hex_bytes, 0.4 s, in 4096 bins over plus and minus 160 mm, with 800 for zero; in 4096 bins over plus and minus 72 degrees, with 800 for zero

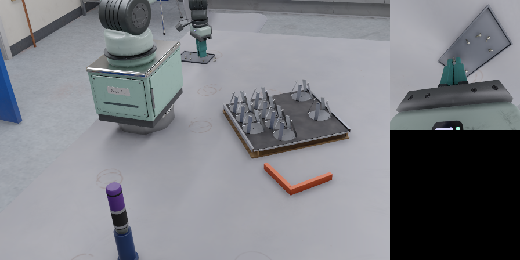R -28 780 1867, 0 100 0, -49 0 87, 6. Camera 812, -4 52 85, 100 7 0

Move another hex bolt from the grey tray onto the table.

7706647FC800800B7BFFC
